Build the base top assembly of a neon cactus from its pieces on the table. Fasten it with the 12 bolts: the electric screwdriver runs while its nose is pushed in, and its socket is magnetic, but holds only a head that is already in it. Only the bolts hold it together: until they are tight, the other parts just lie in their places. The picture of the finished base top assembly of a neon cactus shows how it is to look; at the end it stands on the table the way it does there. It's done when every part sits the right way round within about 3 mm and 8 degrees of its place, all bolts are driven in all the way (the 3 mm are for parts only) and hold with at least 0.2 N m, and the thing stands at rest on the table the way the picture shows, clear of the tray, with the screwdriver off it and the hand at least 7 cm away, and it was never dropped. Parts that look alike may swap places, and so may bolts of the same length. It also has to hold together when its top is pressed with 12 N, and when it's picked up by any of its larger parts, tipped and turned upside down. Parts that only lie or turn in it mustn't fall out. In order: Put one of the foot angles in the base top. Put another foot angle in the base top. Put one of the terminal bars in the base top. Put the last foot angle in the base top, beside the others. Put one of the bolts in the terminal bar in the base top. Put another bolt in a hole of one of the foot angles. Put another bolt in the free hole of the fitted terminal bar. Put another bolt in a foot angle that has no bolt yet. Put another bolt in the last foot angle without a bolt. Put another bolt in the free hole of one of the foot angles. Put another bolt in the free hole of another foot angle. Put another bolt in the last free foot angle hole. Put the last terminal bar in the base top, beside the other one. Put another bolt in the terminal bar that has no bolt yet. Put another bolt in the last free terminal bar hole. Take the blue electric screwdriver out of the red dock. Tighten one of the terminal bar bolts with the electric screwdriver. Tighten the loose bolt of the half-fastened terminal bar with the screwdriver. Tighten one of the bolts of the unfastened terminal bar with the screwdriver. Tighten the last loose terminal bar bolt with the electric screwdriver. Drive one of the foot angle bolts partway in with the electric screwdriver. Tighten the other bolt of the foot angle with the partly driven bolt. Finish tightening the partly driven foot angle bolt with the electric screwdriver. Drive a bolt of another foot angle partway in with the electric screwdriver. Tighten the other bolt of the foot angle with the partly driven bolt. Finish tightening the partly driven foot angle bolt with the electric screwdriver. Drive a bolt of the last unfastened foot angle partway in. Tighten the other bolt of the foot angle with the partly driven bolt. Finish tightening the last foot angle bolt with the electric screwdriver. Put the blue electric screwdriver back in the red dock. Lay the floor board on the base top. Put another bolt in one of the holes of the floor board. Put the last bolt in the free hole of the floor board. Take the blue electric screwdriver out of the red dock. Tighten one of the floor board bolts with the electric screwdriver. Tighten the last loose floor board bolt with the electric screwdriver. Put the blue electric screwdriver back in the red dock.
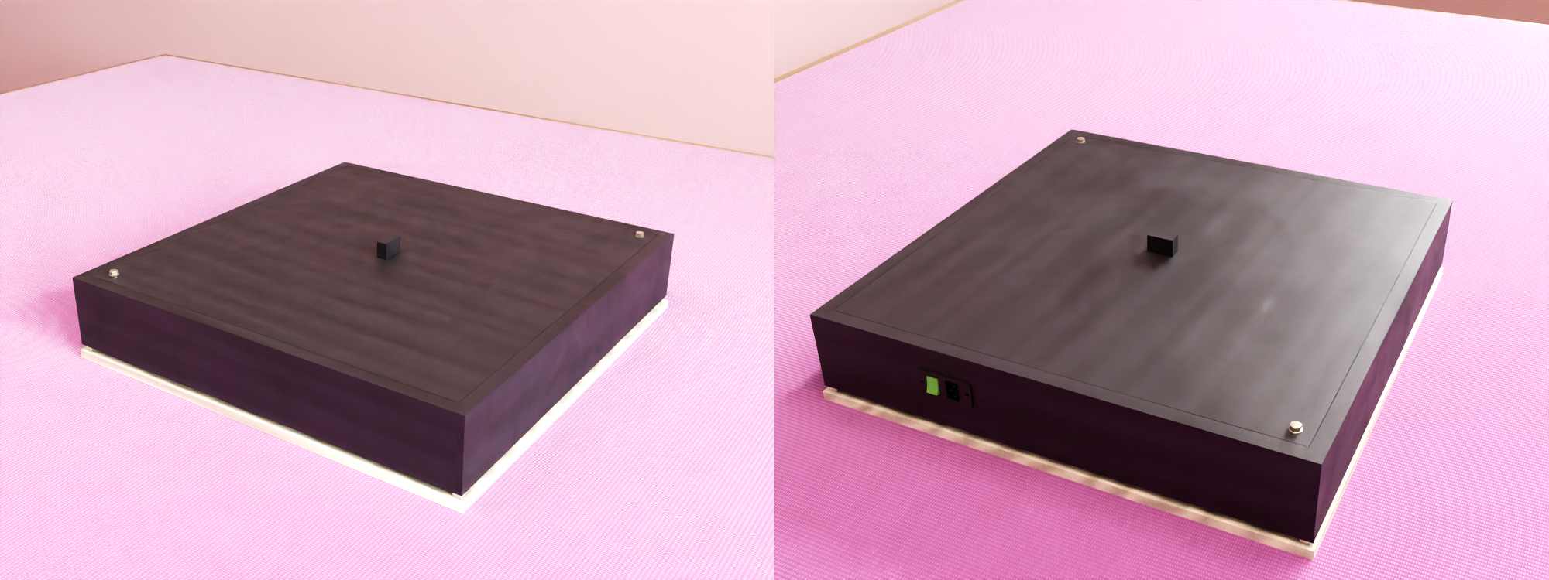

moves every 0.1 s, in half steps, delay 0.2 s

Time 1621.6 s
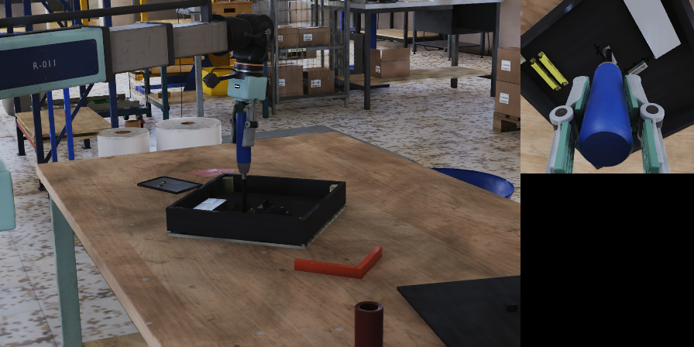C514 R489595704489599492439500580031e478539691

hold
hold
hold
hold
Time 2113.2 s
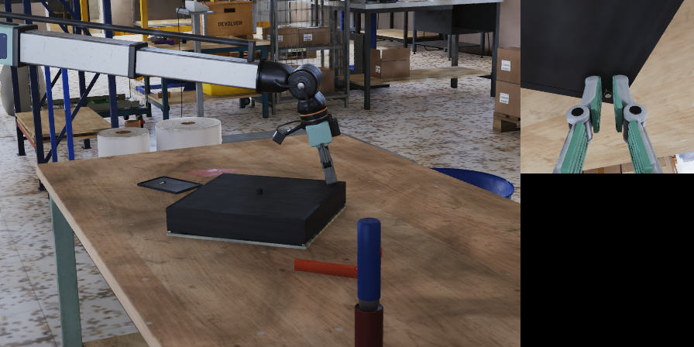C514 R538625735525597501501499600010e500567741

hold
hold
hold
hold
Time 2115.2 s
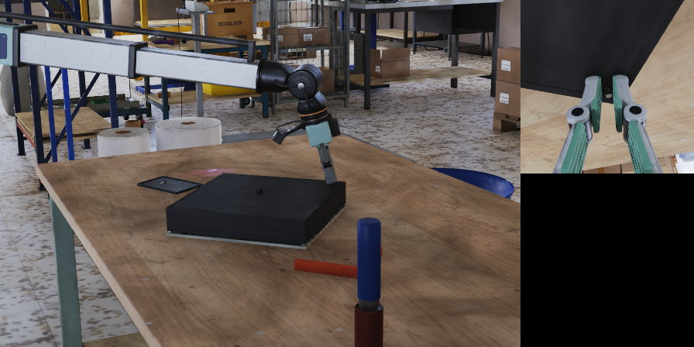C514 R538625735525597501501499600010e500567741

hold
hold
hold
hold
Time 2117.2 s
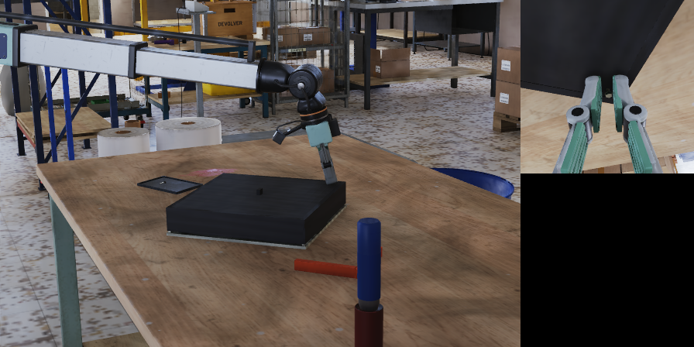C514 R538625735525597501501499600010e500567741

hold
hold
hold
R500498500
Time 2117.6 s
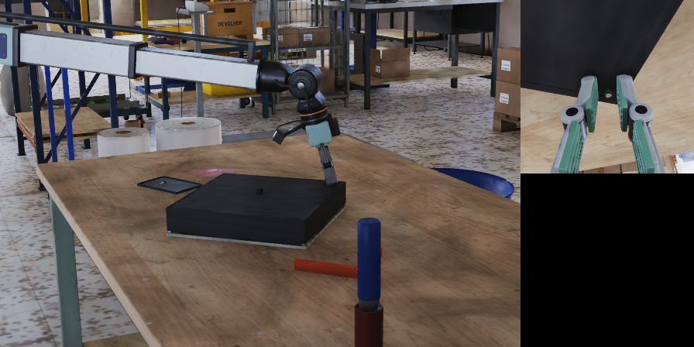C514 R538625735525597501501499600016e500567741

R500492500
R496484502
R489478507499498502500
R475476516501496503503
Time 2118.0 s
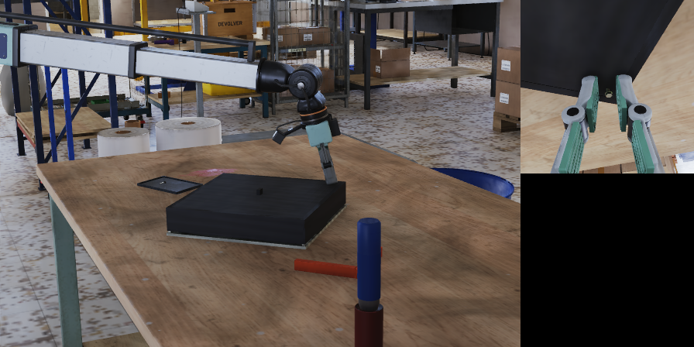C514 R538625735525597501501499600017e500567741

R454480529500494504500
R430484543500490504500
R406488557499488506494
R390492569501484507493
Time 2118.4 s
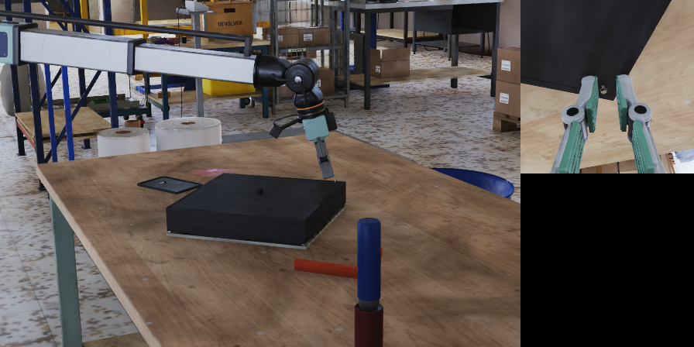C514 R535622737524597501500499600020e498564743

R380496574500484509500
R373500578500482509495
R372502579500482509500
R372502579500482509500
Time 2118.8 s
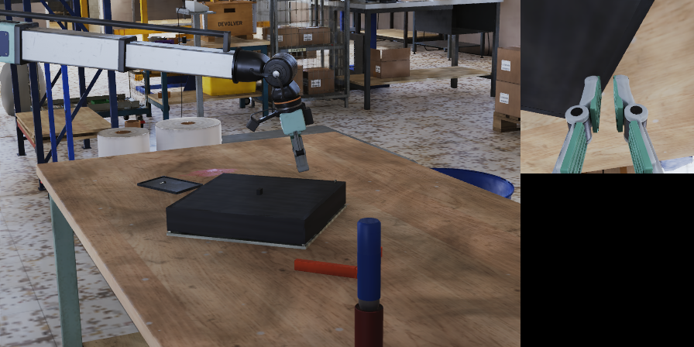C514 R522620745521598502494499600012e484562751

R375502579500482509500
R374504576498484508500
R375504579498482508500
R374506580498482508500
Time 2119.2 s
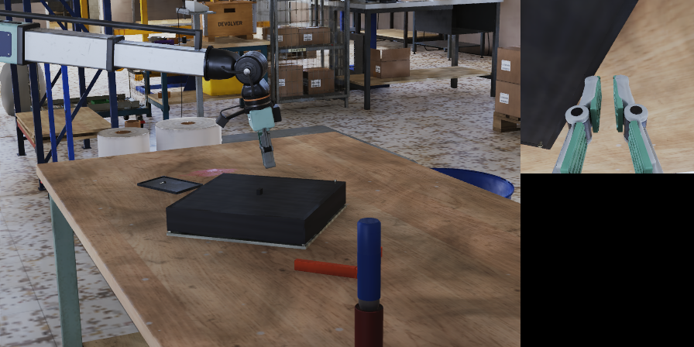C514 R500621758516599504483499599011e467562762

R375510579497482510500
R373514578497484510500
R372516577497484510500
R371516578498484508500
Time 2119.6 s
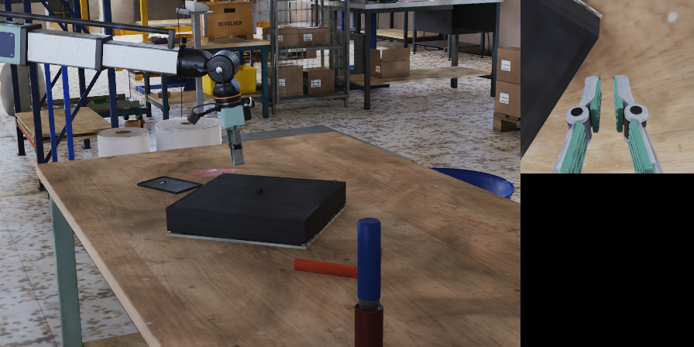C514 R481621770511599504474499597011e450562773

R370516580500482509500
R371520581498482508500
R372526579497482510500
R381532573497484510500
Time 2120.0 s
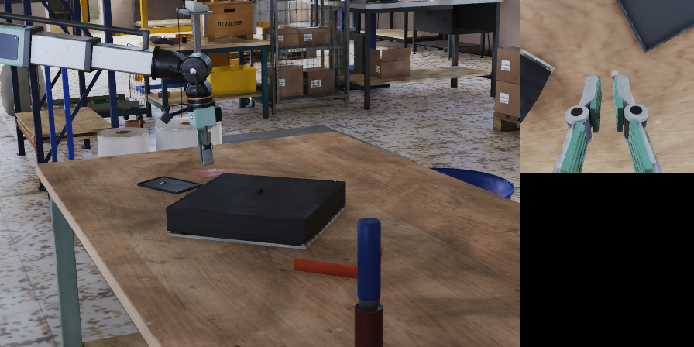C514 R461624782507600503466500594011e433564784

R393536563498486508500
R413536552499488506500
R436536540
R458532525498494503500
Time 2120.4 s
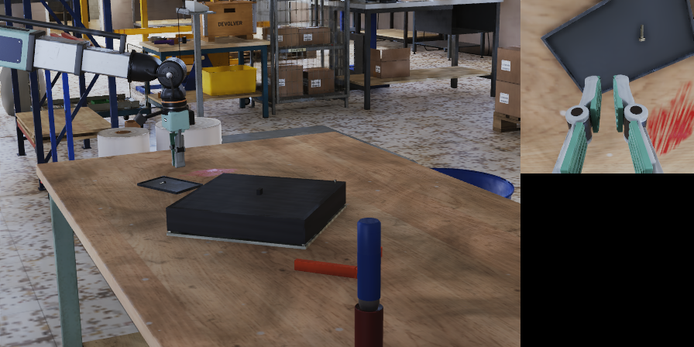C514 R443628794502600501458500591011e417567794

R479526513
R490522506
R496516502
R500512500
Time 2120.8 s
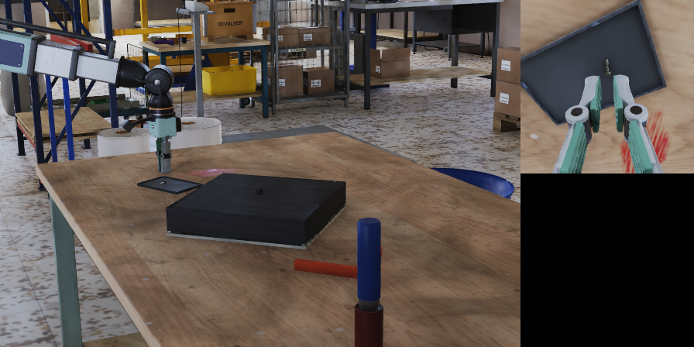C514 R435634799500600501454500589011e410571799

hold
hold
hold
hold
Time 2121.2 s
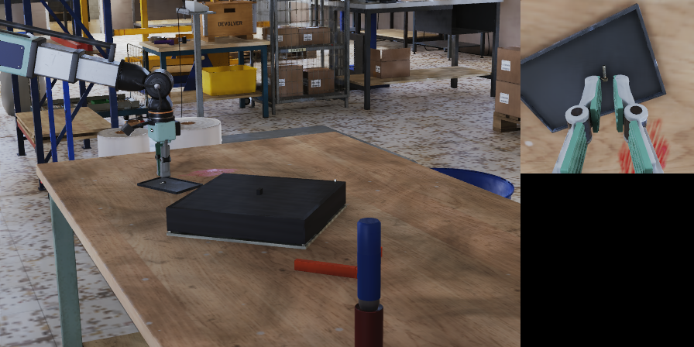C514 R434636799500600500454500589011e410573799

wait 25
R500504500
R501508498501500498500
R501514498
R499516497
R499516497
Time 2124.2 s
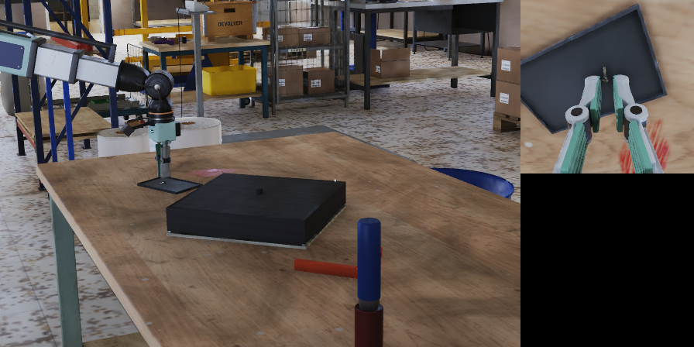C514 R434636799500600500454500589011e410573799

R501516498
R501514498
R501512498
hold
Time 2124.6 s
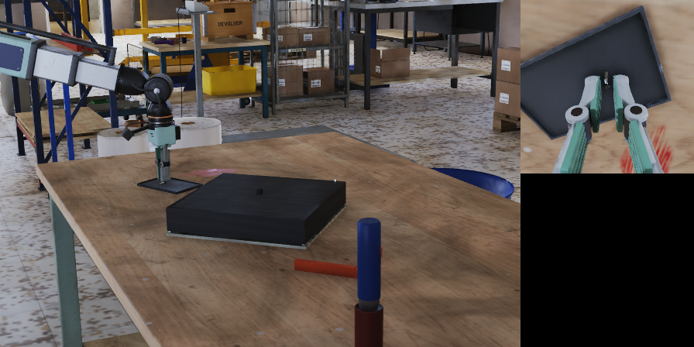C514 R434639799501600501454500589011e410575799

R500504500
R500504500
hold
R500504500
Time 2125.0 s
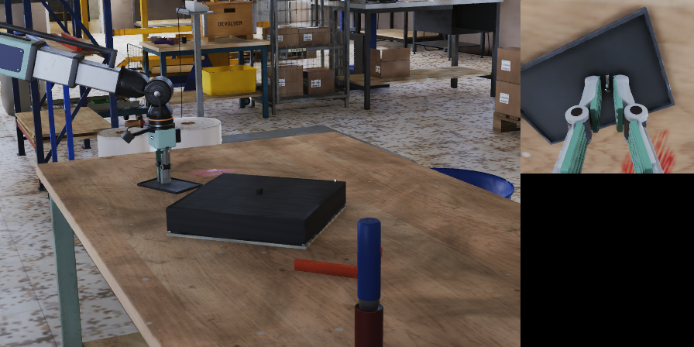C514 R434640798501600501454500589011e410577799

hold
R500504500
hold
R500500500
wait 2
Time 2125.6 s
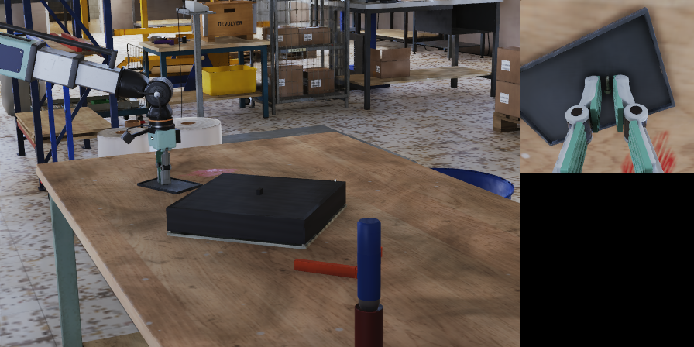C514 R434641798501600501454500589011e410577799

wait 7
R500500500500500500489
hold
hold
hold
hold
hold
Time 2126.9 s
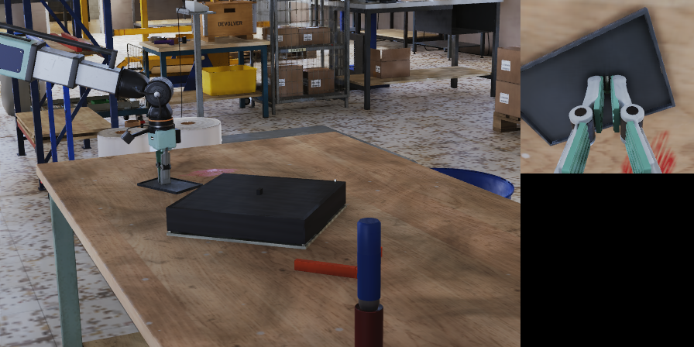C514 R434641798501600501454500589006e410577799

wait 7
R500496500
R500490500
R500486500500498500500
R500486500500494500500
R500490500500486500500
R500494500500478500500
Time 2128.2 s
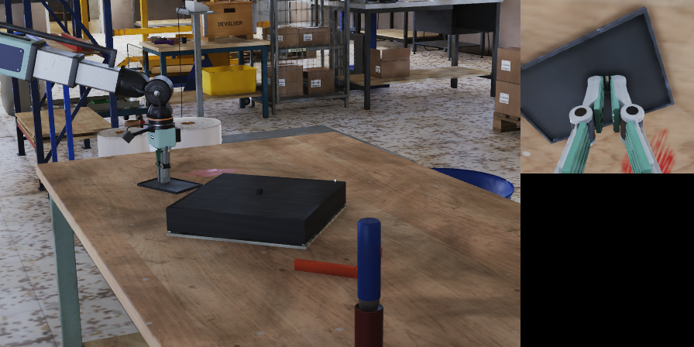C514 R434640798501600501454500589006e410576799

R500496500500468500500
R500498500500460500500
R500498500500456500500
R498498499500452500500
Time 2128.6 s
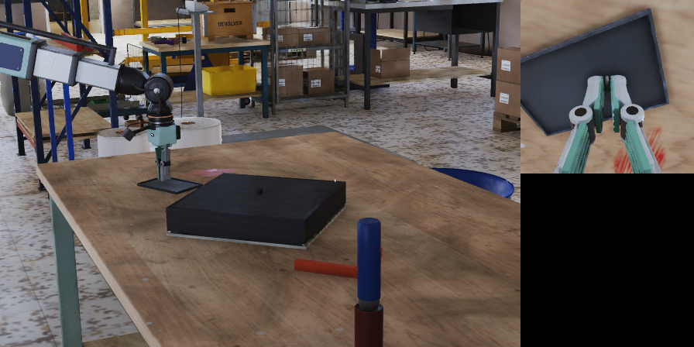C514 R435638798501600501446500584006e410575799

R498498499500452500500
R497500501500452500500
R497500501500452500500
R497500501500452500500
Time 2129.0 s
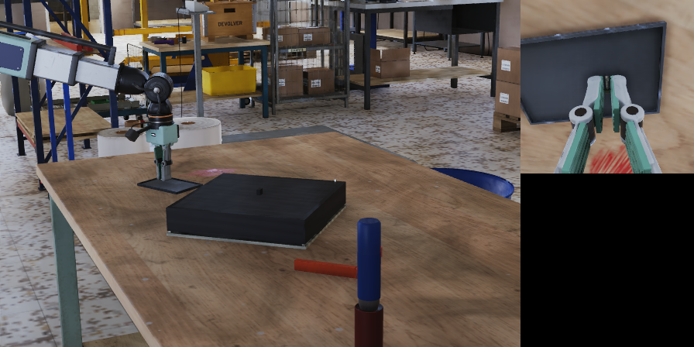C514 R434638798501600501427500568006e410575799

R498500499500450500500
R498500499500452500500
R500502500500454500500
R500502500500458500500
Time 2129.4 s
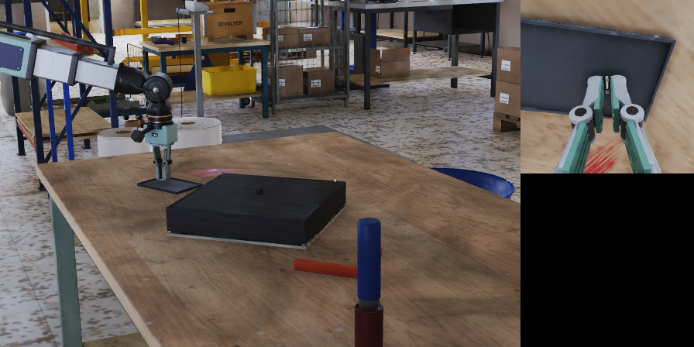C514 R434638798501600501412500548006e410575799

R500502500500466500500
R500502500500474500500
R500502500500482500500
R499504502500488500500
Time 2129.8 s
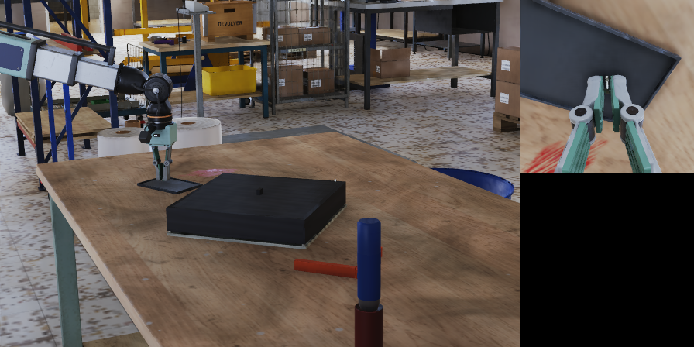C514 R434638798500600501403500526006e410575798

R499504502500492500500
R499506502
hold
hold
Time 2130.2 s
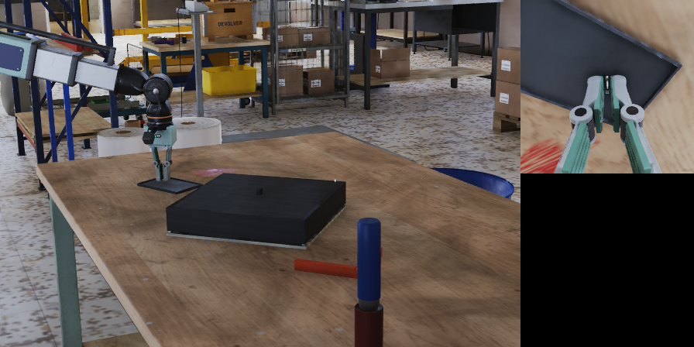C514 R434639799500600501402500518006e409575799

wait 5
R500502500
R501504498
R501506498
R501506498
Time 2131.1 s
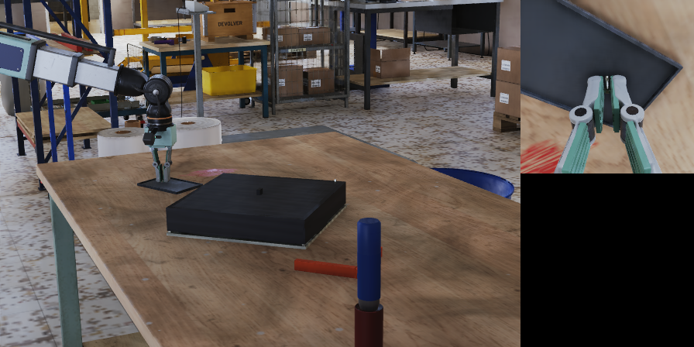C514 R434639799500600501401500517006e409576799

R500506500
hold
R500504500
R500504500
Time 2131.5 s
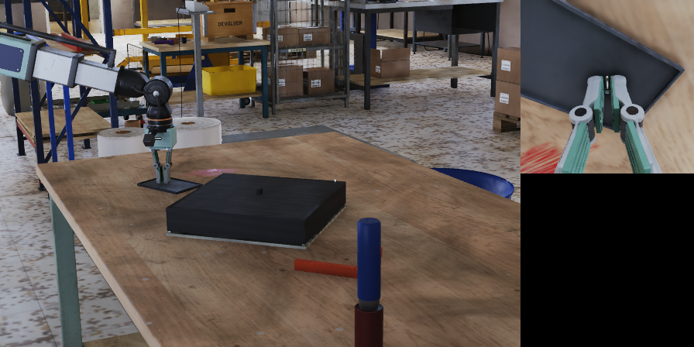C514 R434640798500600501401500517006e410576798

hold
R500504500
R500500500
hold
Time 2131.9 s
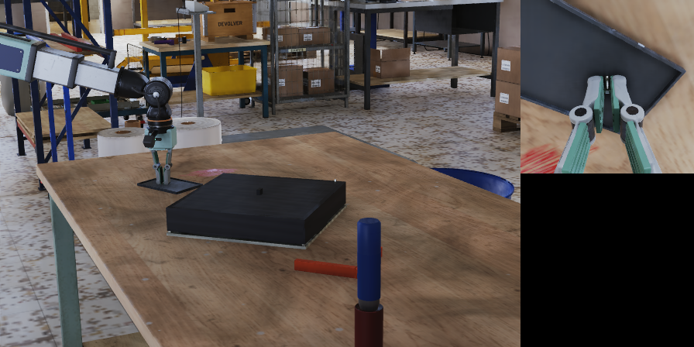C514 R434641798500600501401500517006e410577798

hold
hold
hold
hold
R500500500500500500514
R500500500500500500504
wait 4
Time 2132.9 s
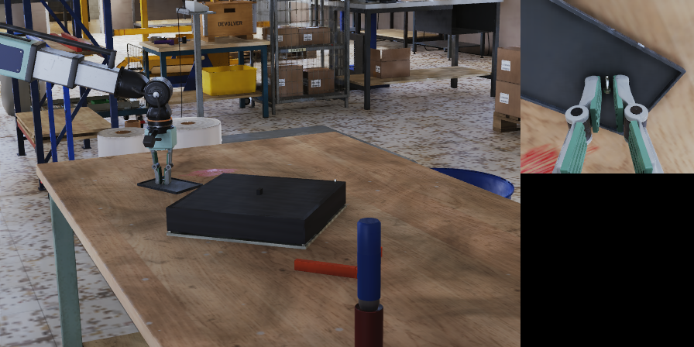C514 R434641798500600501401500517010e410577798

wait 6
R500498500
R500494500
R500488500
R500482500
R500478500
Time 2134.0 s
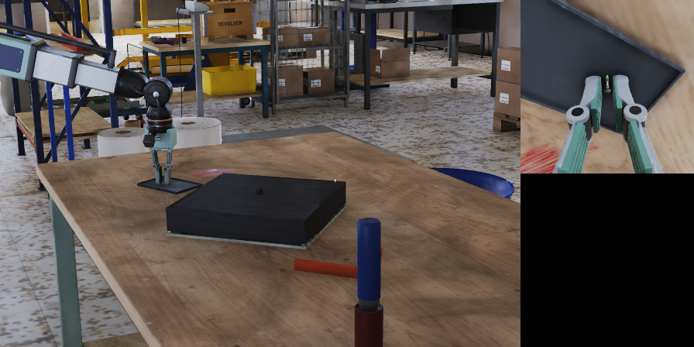C514 R434640798500600501401500517010e410577798

R500476500
R500480500
R500484500
R500490500
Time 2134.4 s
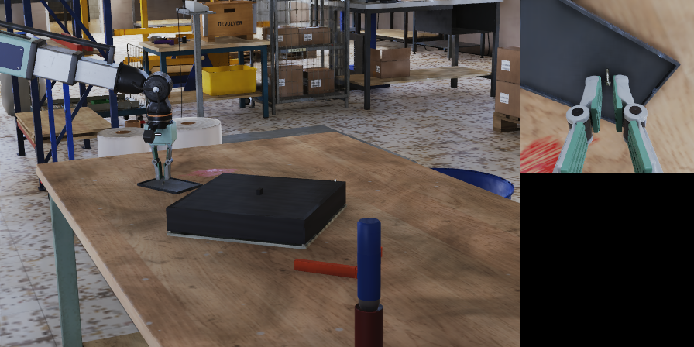C514 R434637798500600501401500517010e409574798

hold
R500496500
hold
hold
